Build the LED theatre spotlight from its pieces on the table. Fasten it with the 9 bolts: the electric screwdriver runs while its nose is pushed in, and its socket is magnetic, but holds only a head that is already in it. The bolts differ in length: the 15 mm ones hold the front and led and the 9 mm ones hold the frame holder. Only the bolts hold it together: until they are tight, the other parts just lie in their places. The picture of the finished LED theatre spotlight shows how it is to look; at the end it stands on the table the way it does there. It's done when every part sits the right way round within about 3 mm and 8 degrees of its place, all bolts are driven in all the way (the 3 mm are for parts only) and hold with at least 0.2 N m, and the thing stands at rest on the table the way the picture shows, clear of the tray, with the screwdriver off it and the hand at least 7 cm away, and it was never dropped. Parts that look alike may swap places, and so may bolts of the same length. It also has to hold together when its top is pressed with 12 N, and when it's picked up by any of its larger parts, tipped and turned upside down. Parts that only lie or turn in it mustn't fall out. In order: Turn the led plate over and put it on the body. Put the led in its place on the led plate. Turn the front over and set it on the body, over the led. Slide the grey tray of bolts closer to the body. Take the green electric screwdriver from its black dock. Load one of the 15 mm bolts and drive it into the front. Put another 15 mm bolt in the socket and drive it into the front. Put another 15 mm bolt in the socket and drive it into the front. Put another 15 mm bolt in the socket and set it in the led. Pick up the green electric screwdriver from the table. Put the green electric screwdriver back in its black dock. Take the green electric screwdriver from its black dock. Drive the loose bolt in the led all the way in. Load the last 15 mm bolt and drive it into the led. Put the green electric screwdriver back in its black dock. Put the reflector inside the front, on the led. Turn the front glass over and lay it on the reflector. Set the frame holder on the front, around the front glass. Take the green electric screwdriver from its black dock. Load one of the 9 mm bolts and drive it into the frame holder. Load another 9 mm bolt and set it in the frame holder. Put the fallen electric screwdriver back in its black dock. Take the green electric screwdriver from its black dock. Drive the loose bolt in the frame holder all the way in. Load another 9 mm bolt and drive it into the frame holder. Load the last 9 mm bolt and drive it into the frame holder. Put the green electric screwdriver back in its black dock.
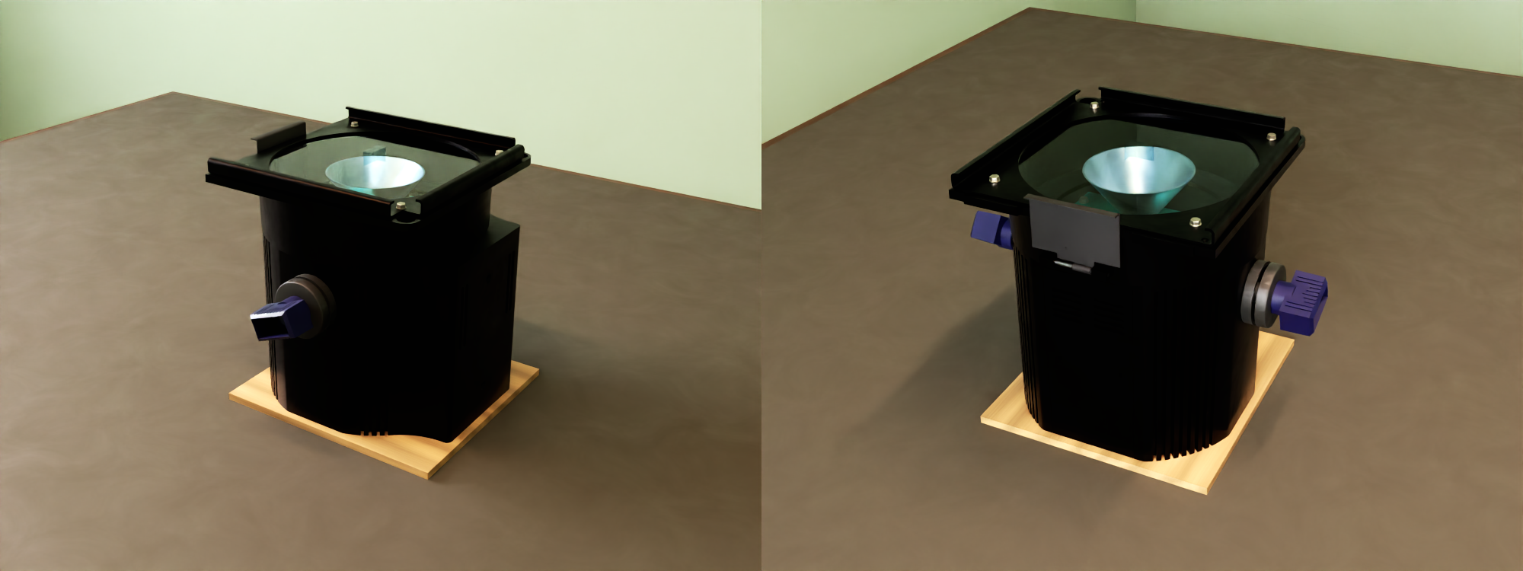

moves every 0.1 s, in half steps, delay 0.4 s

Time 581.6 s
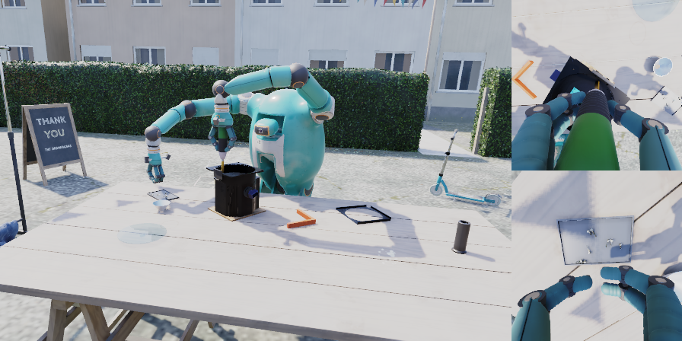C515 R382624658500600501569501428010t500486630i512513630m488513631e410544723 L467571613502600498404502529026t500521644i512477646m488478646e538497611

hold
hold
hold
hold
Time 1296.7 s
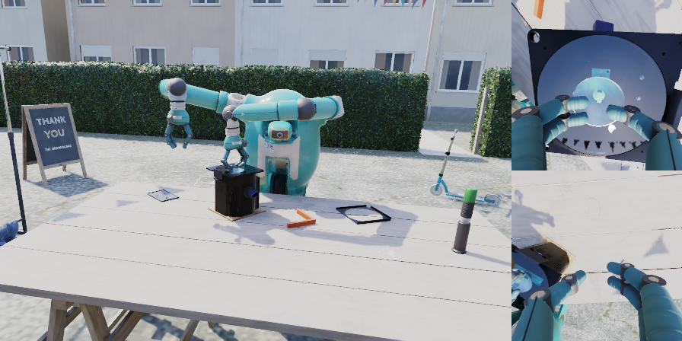C515 R421570617501600500402501518029t500476645i512523647m488523647e396518688 L480595624509600500425507434024t500522631i512481631m488481630e548530615

L574492454494398501500t500498499e577482466
L584506446494396501500
L587508446494396501500
L588510447494394501500e592492476
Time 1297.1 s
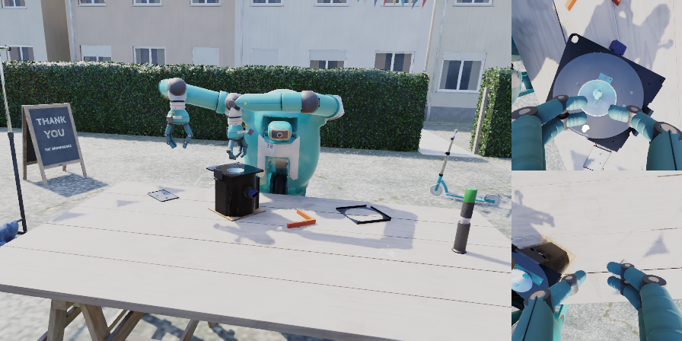C515 R421570617501600500402501518029t500476645i512523647m488523647e396518688 L483583622508600500463503407025t500523630i512480631m488480630e551523614

L585510447494396501500
L583512448494396501500
L579520450494396501500e577496495
R500500500 L576530450494396501500
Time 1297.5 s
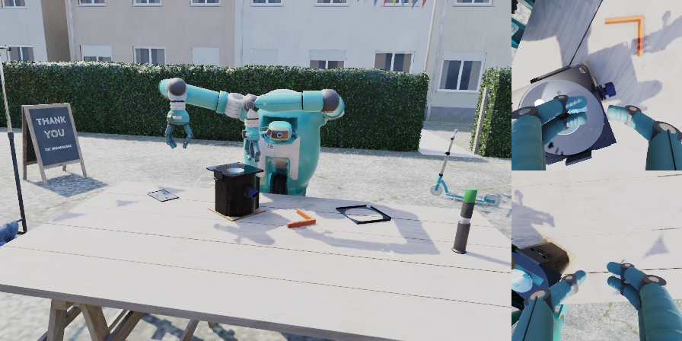C515 R421570617501600500402501518029t500476645i512523647m488523647e396518688 L501584610506600501540498408024t500522629i512480631m488480630e570520607

L572542453497396500500
L568554455497396500500
L563562459496396502500e552520502
L559566461496396502500
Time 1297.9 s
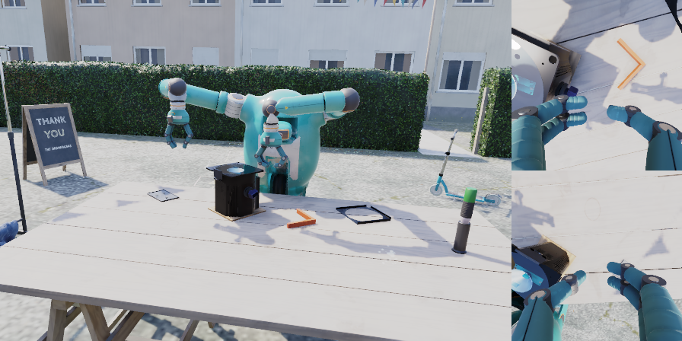C515 R421570617501600500402501518029t500476645i512523647m488523647e396518688 L519588599504600500593496464024t500522629i512480631m488480630e588519604

L561568462497396500500
L562570460499396502500
L561568457498396503500e539530507
L561566457498396503500
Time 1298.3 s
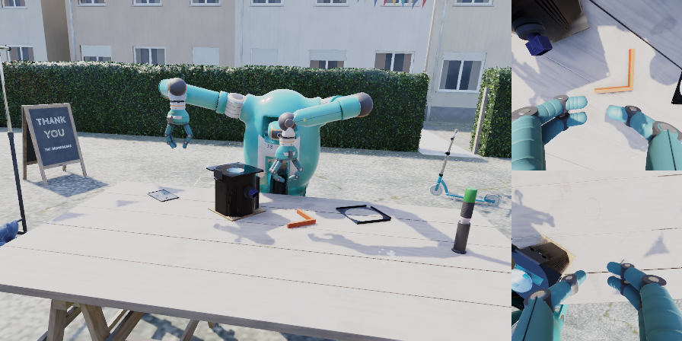C515 R421570617501600500402501518029t500476645i512523647m488523647e396518688 L534600589503600500591497540024t500522629i512480631m488480630e602523604

L554556464499412502500
L540544477500438500500
L522526486498464499500
L509510494498484499500
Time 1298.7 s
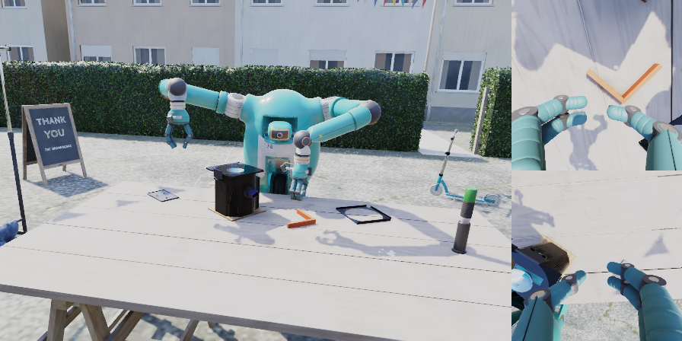C515 R421570617501600500402501518029t500476645i512523647m488523647e396518688 L547615580501600501536499593024t500521629i512480631m488480630e611530605

hold
hold
hold
hold
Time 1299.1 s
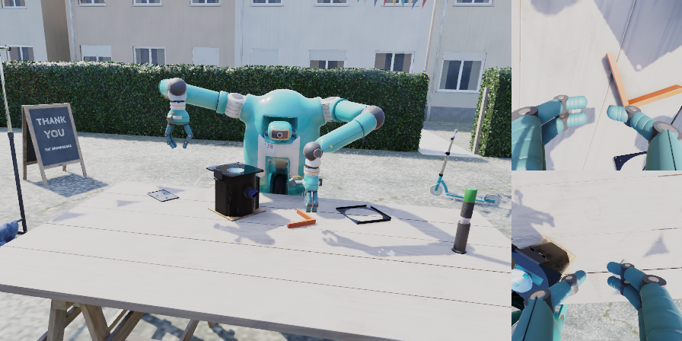C515 R421570617501600500402501518029t500476645i512523647m488523647e396518688 L555623576500600501496499600024t500521629i512480631m488480630e615535607

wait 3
B500501501
B498504504
B496510509
B493516514
B490522519
B488527524
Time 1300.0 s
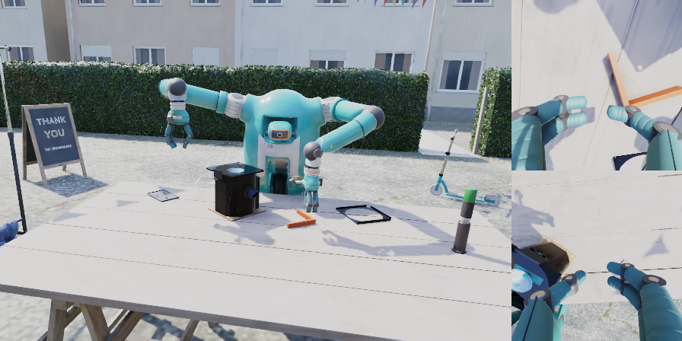C515 R421570617501600500402501518029t500476645i512523647m488523647e397518688 L555623576501600500495500600024t500521629i512480631m488480630e616535607

B487530528
B486532530
B485534531
B484535532
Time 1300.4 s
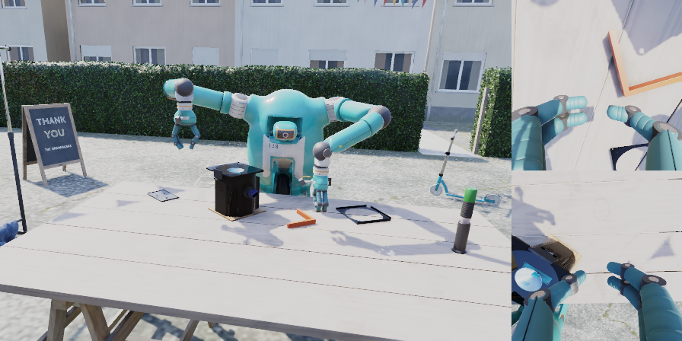C515 R431570614501600500401501514029t500476645i512523647m488523647e404518684 L566623578501600500491500600024t500521629i512480631m488480630e626535612

B484534532
B486532530
B487529526
B489525523
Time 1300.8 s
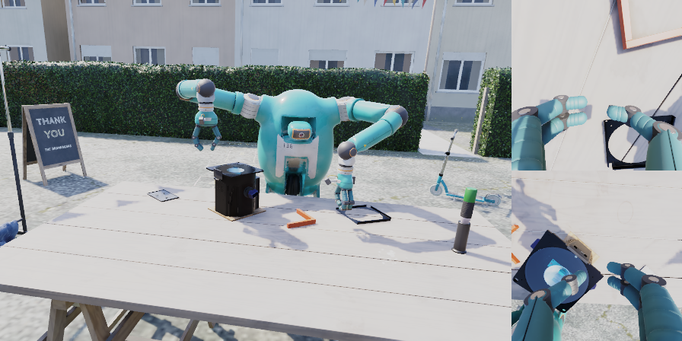C515 R454570610501600500400501505029t500476645i512523647m488523647e420518677 L592623586500600500482500598024t500521629i512480631m488480630e648535624

B491520519
B494514514
B496508508
R497502498500500500500
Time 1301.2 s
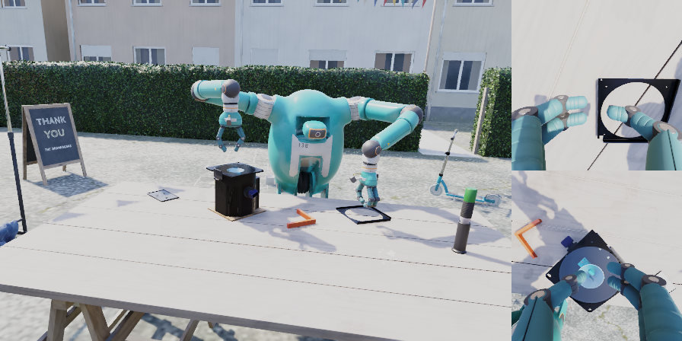C515 R478570607500600500400500496029t500476645i512523647m488523647e438518671 L617623596500600500473500596024t500521629i512480631m488480630e669535639

hold
hold
hold
hold
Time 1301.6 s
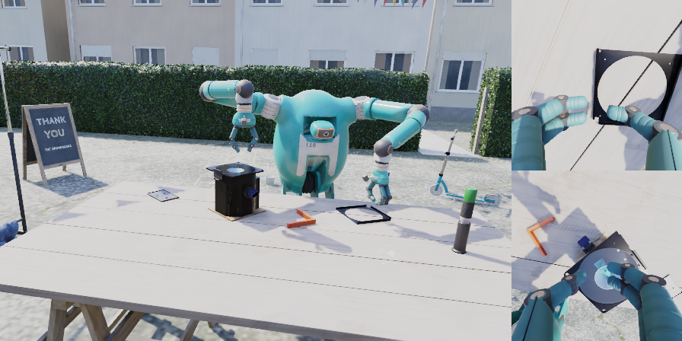C515 R489570607500600500400500491029t500476645i512523647m488523647e446518668 L629623602500600500469500595024t500521629i512480631m488480630e679535648

hold
hold
hold
hold
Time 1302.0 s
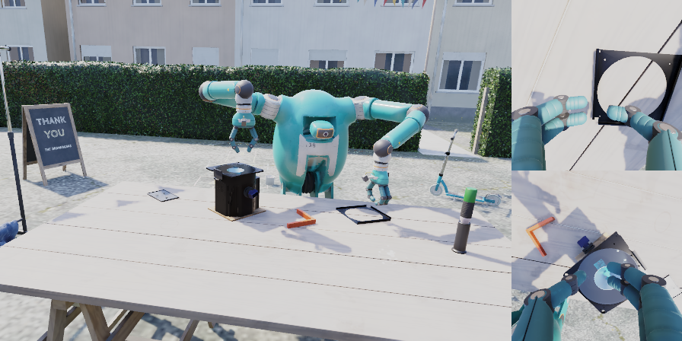C515 R488570607500600500400500491029t500476645i512523647m488523647e446518668 L628623601500600501469500595024t500521629i512480631m488480630e679535647

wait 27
L503510500
L507534500
L507558500500502500500
L508570499
L504560498
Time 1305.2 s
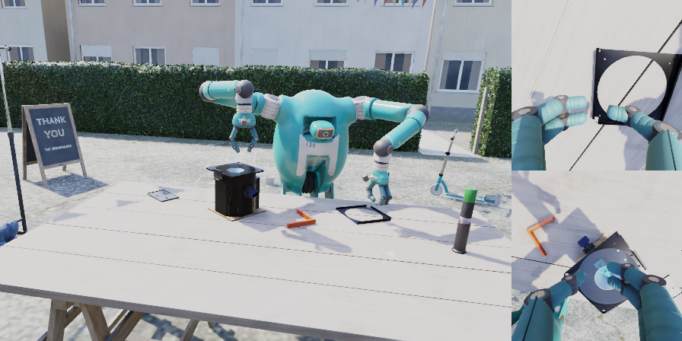C515 R489570607500600500400500491029t500476645i512523647m488523647e446518668 L628623601500600500469500595024t500521629i512480631m488480630e679535647

L502542501
L500522500
L500510500
hold
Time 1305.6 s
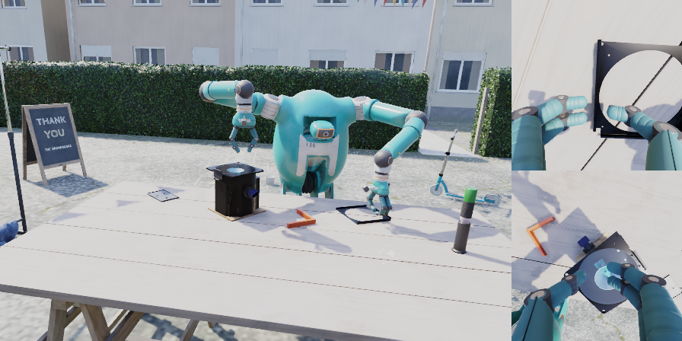C515 R489570607500600500400500491029t500476645i512523647m488523647e446518668 L630636601500600501470499595024t500521629i512480631m488480630e678542647

hold
hold
hold
hold
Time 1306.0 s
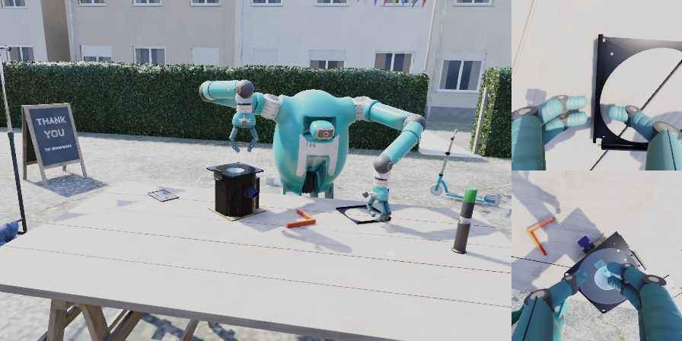C515 R489570607500600500400500491029t500476645i512523647m488523647e446518668 L630640601500600500470500595024t500521629i512480631m488480630e677546647

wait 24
L500510500499500502500
L499520502
L499522502
L498520499
hold
L500504500
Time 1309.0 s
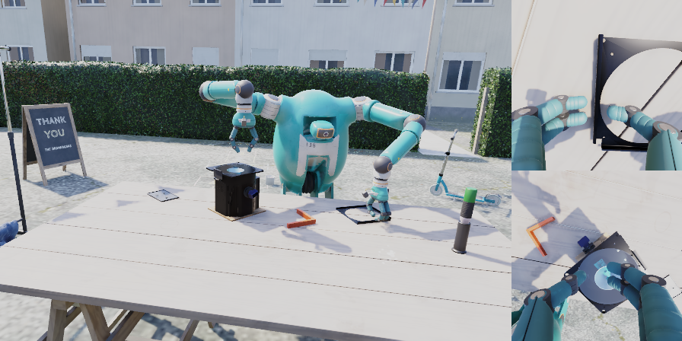C515 R489570607500600500400500491029t500476645i512523647m488523647e446518668 L630641601500600500470500595024t500521629i512480631m488480630e677546647

Lt500496500i500504500m500504500
Li500505500
Lt500496500m500504500
Lt500497500i500505500m500504500
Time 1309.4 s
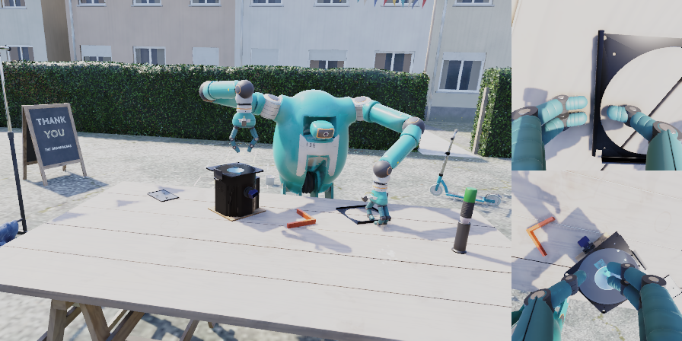C515 R489570607500600500400500491029t500476645i512523647m488523647e446518668 L630644601500600500470500595024t500521629i512480630m488480630e676549647

Lt500497500i500505500m500504500
Lt500497500i500505500m500504500
Lt500497500i500505500m500504500
Lt500496500i500505500m500504500
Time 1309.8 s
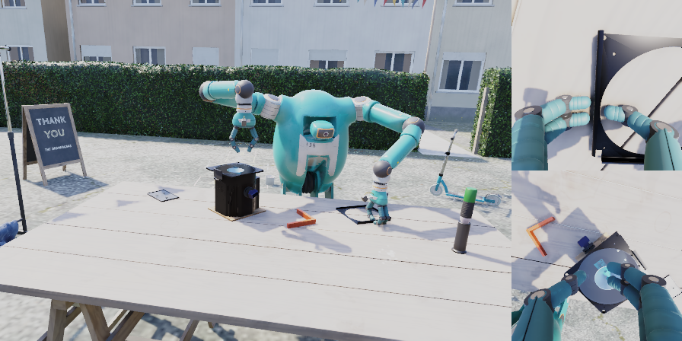C515 R489570607500600500400500491029t500476645i512523647m488523647e446518668 L630644601500600500470500595016t500518629i512485630m488484630e676549647

Lt500496500i500499500m500504500
Lt500496500i500498500m500504500
Lt500501500i500501500m500500501
Lt500498498i500504499m500502499
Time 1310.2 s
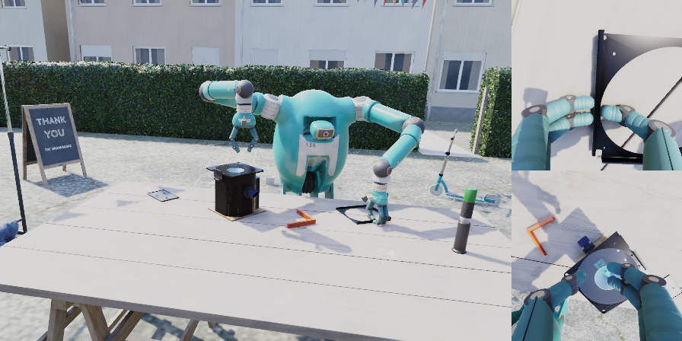C515 R489570607500600500400500491029t500476645i512523647m488523647e446518668 L630644601500600500470500595008t500514629i512490630m488489630e676549647

Lt500495496i500506497m500504497
Lt500493496i500506497m500505497
Lt500494497i500504498m500504498
Lt500496498i500504499m500503499
hold
Lt500498499i500502500m500502500
hold
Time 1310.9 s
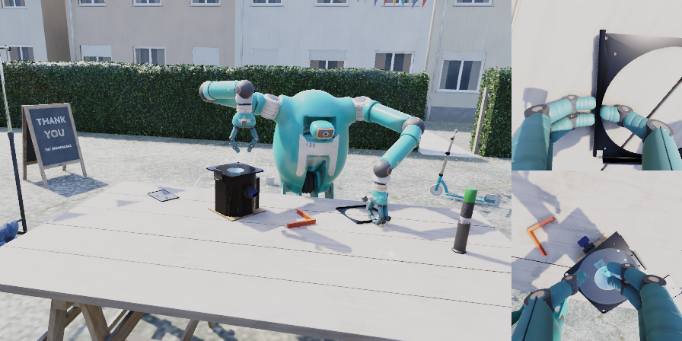C515 R489570607500600500400500491029t500476645i512523647m488523647e446518668 L630645601500600500470500595003t500512629i512492630m488491630e676549647

hold
Lt500497498i500502499
hold
hold
hold
hold
hold
hold
hold
hold
Lm500502499
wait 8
L499496504498496499500e500488497
L497490508494492498500
L491486516492480497500
L485488529493468495500
L480492542497452498500
L472496554498440499500m500503498
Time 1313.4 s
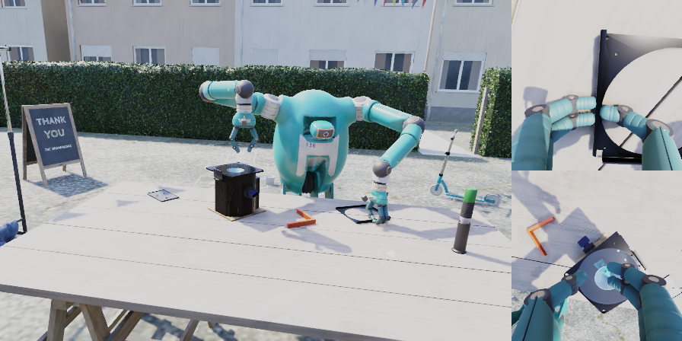C515 R489570607500600500400500491029t500476645i512523647m488523647e446518668 L630644602500600499468501595003t500512629i512492630m488491630e676548647

L468502560500436500500i500501500
L465504561502440501500m500505497
L471506548502452504500e497510500
L478506531504466505500
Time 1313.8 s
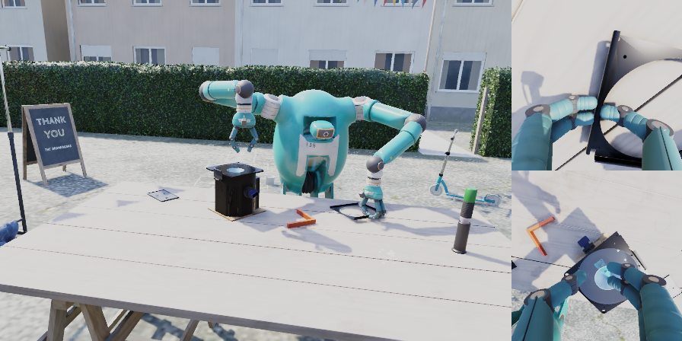C515 R489570607500600500400500491029t500476645i512523647m488523647e446518668 L626642609503600496443506582004t500512629i512493630m488490631e678546648

L486508520504480505500m500504498
L491510513505488506500
L495508507504494505500
L499504502500496503500
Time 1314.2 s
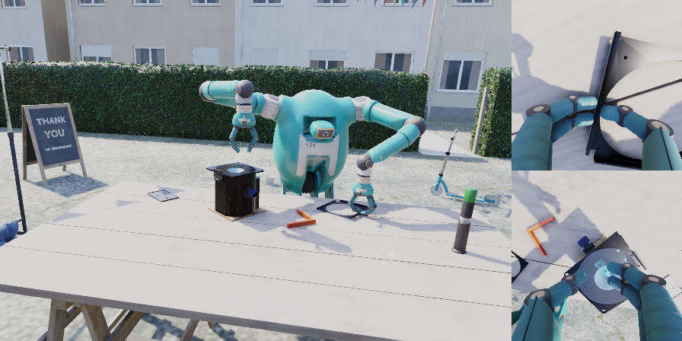C515 R489570607500600500400500491029t500476645i512523647m488523647e446518668 L620643621503600498415504553004t500512629i512493630m488490630e678548648

hold
hold
hold
hold
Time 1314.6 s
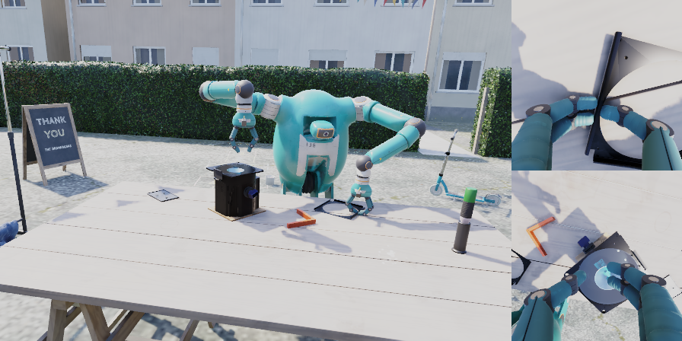C515 R489570607500600500400500491029t500476645i512523647m488523647e446518668 L618644623500600501411500547004t500512629i512493630m488490630e678550649

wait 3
Lt500498499m500502499
Lt500499500m500501500
Lt500501500i500499500m500499500
Lt500503500i500497500m500497500
Lt500504500i500495500m500496500
Lt500506500i500492500m500495500
hold
Lt500501500
hold
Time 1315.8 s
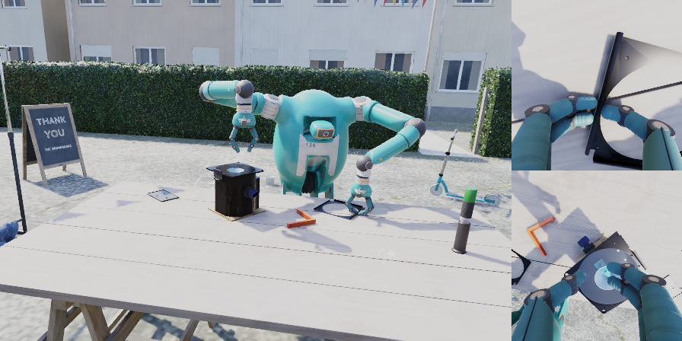C515 R489570607500600500400500491029t500476645i512523647m488523647e446518668 L618644623500600501411499546007t500514630i512491630m488488630e678550649

hold
Lt500506500i500493500m500493500
Lt500510501i500490500m500490500
hold
hold
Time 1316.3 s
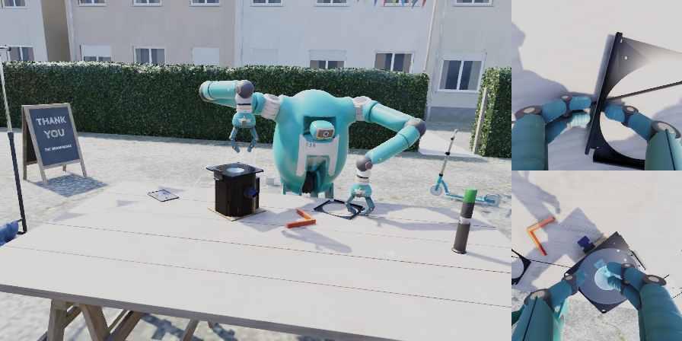C515 R489570607500600500400500491029t500476645i512523647m488523647e446518668 L618644623500600501411499546017t500518630i512484630m488484631e678550649

hold
hold
Lt500501500
Lt500501499
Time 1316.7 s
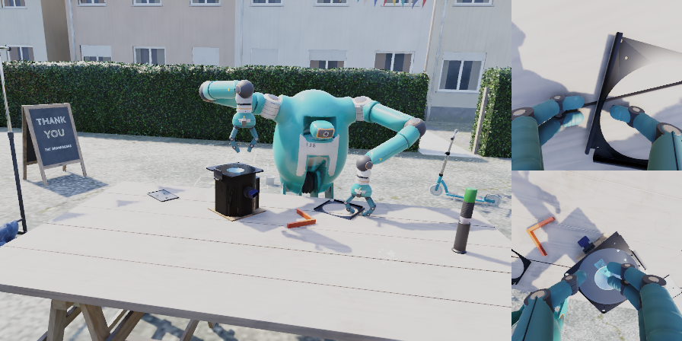C515 R489570607500600500400500491029t500476645i512523647m488523647e446518668 L618644623500600501411499546033t500526630i512476630m488475631e678550649

hold
Lt500500499
L500494500t500499500
L499480502
L498468499
L498466499
L500474500
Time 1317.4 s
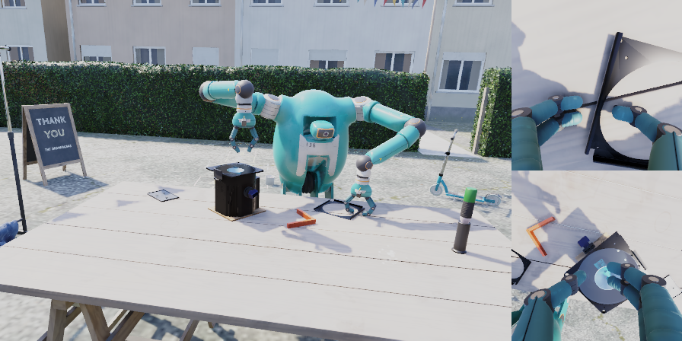C515 R489570607500600500400500491029t500476645i512523647m488523647e446518668 L618644623500600501411499546036t500528629i512474630m488474631e678550649

L500486500
hold
hold
hold
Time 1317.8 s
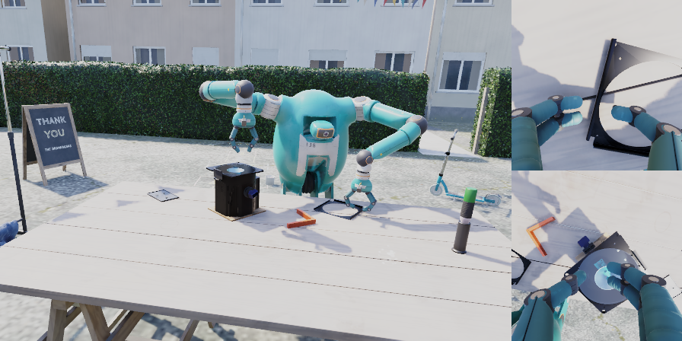C515 R489570607500600500400500491029t500476645i512523647m488523647e446518668 L618638623500600500411499546036t500527629i512474630m488474631e679547649

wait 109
Rt500495502i500505501m500504501
Rt500482505i500519504m500518504
Rt500467504i500531503m500536503
Rt500457498i500542499m500540499
Rt500466496i500531497m500534496
Ri500522496
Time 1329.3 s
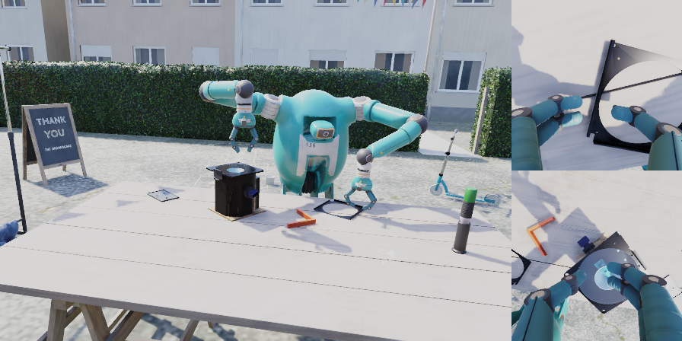C515 R489570607500600500400500491031t500475646i512523647m488523647e446518668 L618637623500600501411499546036t500527629i512474630m488474631e680546649

Rt500492497
Rt500497499
Rt500499499
hold
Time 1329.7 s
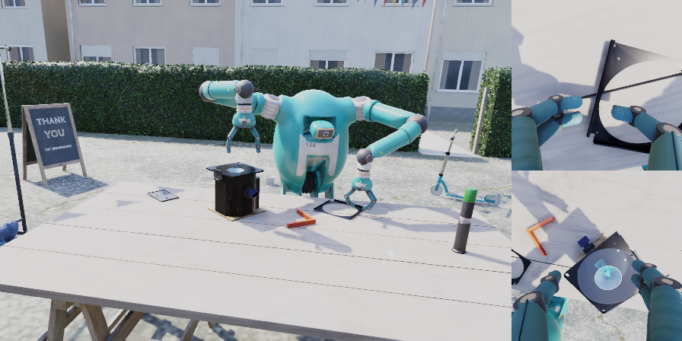C515 R489570607500600500400500491114t500433648i512564649m488565649e446518668 L618637623500600501411499546036t500527629i512474630m488474631e680546649

hold
hold
hold
hold
